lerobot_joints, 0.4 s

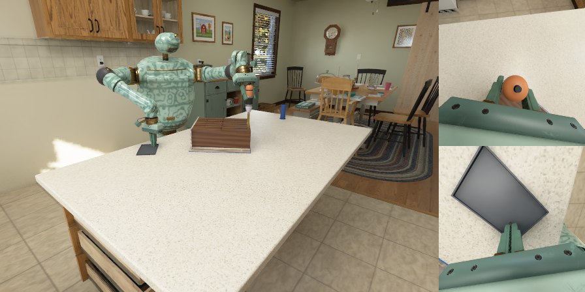R joints 111 27 -125 92 -102 69 90, 536 -162 775, 0 0 -100, -75 -66 0, 2. L joints 108 28 -75 50 95 -93 54, 765 296 1043, 53 5 -85, 8 -100 -1, 35. Torso joints 229. Base. Camera 1854 -268 1240, -88 33 -35, 35 94 0
{"right_j1.pos": 111.0, "right_j2.pos": 26.9, "right_j3.pos": -125.2, "right_j4.pos": 91.6, "right_j5.pos": -101.6, "right_j6.pos": 68.9, "right_j7.pos": 89.9, "right_grip.pos": 2, "left_j1.pos": 108.2, "left_j2.pos": 27.8, "left_j3.pos": -74.5, "left_j4.pos": 50.2, "left_j5.pos": 95.4, "left_j6.pos": -93.0, "left_j7.pos": 53.6, "left_grip.pos": 32, "t1.pos": 228.9, "forward.pos": 0.0, "left.pos": 0.0, "turn_left.pos": 0.0}

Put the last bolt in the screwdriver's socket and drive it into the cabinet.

{"right_j1.pos": 113.3, "right_j2.pos": 30.7, "right_j3.pos": -122.4, "right_j4.pos": 95.7, "right_j5.pos": -98.7, "right_j6.pos": 67.7, "right_j7.pos": 78.2, "right_grip.pos": 3, "left_j1.pos": 109.5, "left_j2.pos": 29.6, "left_j3.pos": -72.1, "left_j4.pos": 54.8, "left_j5.pos": 100.0, "left_j6.pos": -96.8, "left_j7.pos": 50.1, "left_grip.pos": 0, "t1.pos": 229.0, "forward.pos": 0.0, "left.pos": -0.1, "turn_left.pos": 0.0}
